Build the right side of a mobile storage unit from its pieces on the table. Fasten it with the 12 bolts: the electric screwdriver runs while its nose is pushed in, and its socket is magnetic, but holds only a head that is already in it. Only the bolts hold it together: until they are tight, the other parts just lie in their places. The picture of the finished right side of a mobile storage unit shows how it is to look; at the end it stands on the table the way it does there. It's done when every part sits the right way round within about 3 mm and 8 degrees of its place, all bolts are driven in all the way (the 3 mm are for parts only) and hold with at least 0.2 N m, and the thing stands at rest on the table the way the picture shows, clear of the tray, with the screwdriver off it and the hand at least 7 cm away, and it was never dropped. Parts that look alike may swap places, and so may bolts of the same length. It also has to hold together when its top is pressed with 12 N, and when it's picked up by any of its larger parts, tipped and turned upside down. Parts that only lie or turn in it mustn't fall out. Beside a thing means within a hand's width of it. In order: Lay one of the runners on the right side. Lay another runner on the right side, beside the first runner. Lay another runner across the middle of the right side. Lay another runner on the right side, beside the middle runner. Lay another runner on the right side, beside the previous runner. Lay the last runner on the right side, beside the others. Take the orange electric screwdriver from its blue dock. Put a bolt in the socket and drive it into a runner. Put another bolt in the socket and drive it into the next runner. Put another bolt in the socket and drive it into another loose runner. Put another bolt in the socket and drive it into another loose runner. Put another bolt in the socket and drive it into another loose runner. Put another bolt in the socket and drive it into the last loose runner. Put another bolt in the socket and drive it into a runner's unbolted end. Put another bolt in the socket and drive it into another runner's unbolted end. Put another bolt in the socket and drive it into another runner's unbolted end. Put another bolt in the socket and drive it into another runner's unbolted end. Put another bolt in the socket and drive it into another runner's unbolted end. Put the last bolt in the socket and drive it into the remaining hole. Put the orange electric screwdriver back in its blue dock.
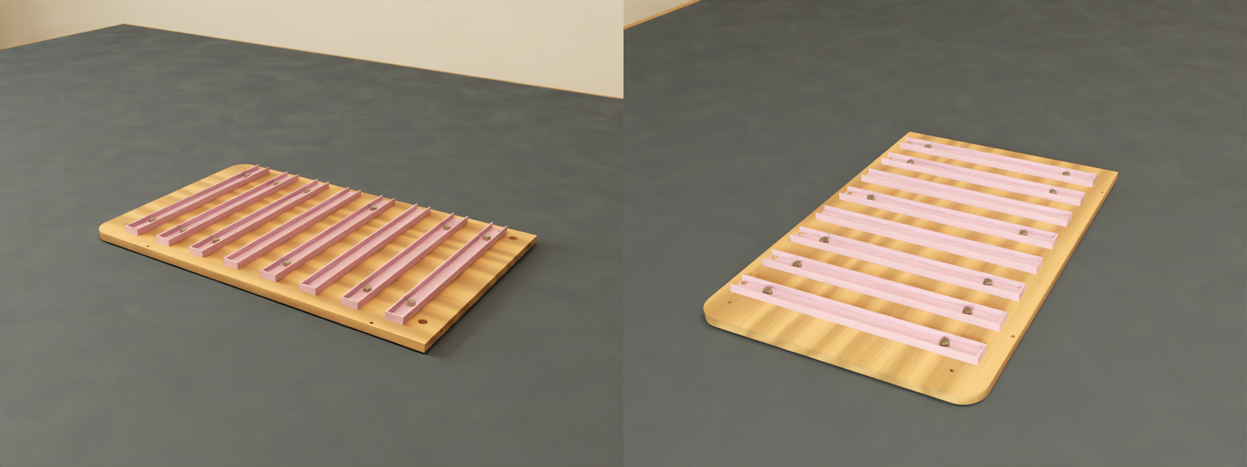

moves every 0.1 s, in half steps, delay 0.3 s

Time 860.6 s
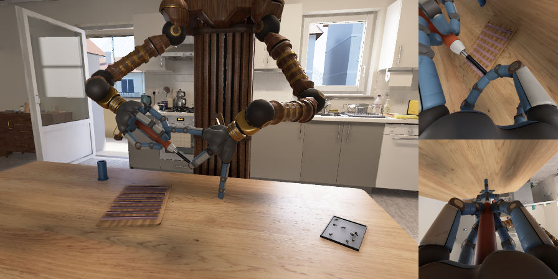C511 R462541446580558484557434548022t500475678i520498678m502517678r480504677e368489554 L486561440428564527529493595000t500508662i641500662m500492663r357500660e606510500

R502498502498502500500 L512508501
L512508499
L512508499
L510506501
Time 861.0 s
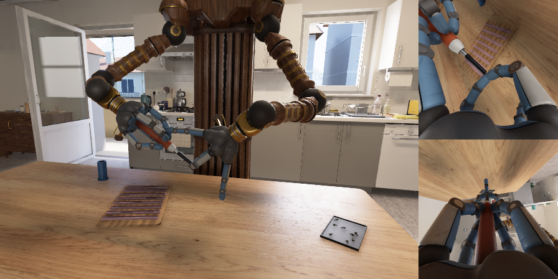C511 R462542446580558484558434548022t500475678i520498678m502517678r480504677e368489554 L488562440427563527529494595000t500507662i641500662m501492663r357500660e607510501

L506504501
hold
L502498502
hold
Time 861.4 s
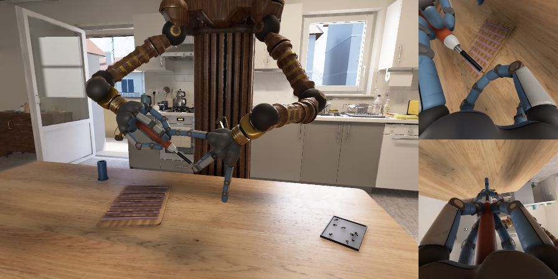C511 R462542446580558483558434548022t500475678i520498678m502517678r480504677e368489554 L489564440427563527529493595000t500507662i641500662m501492663r357500660e607510501

hold
hold
hold
hold
hold
